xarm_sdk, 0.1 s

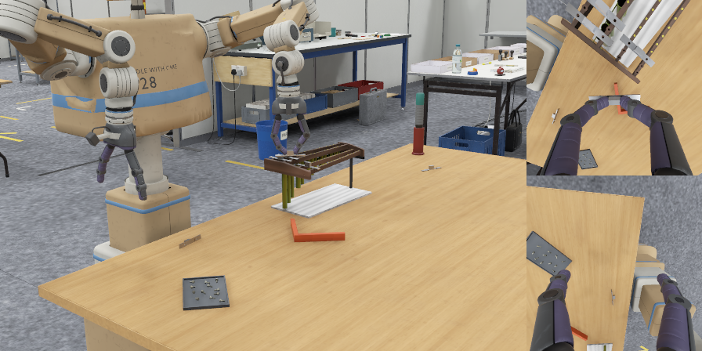R 303 -319 215, -10 0 -100, -100 -1 10, 126, tips 0 -74 146, 0 74 147. L 387 191 207, 0 0 -100, 80 60 1, 13, tips 0 15 145, 0 -14 146. Base. Camera 1501 -1217 640, -63 73 -27, 76 65 -3
right.set_servo_cartesian([303.2, -318.6, 215.1, 174.4, 0.0, -89.7])
right.set_gripper_position(850)
right.move_thumb(0.0, -74.2, 146.5)
right.move_index(0.0, 73.5, 146.6)
left.set_servo_cartesian([386.9, 191.2, 207.5, 179.7, 0.0, 126.6])
left.set_gripper_position(85)
left.move_thumb(0.0, 15.2, 145.5)
left.move_index(0.0, -14.0, 146.3)
base.move(0.0, 0.0, 0.0)

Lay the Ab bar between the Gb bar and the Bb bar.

right.set_servo_cartesian([302.7, -318.2, 215.2, 174.4, -0.1, -89.6])
right.move_thumb(0.0, -74.1, 146.5)
right.move_index(0.0, 73.6, 146.6)
left.set_servo_cartesian([355.6, 220.8, 208.4, 179.7, 0.0, 113.1])
left.set_gripper_position(0)
left.move_thumb(0.0, 5.8, 141.7)
left.move_index(0.0, -0.2, 140.5)
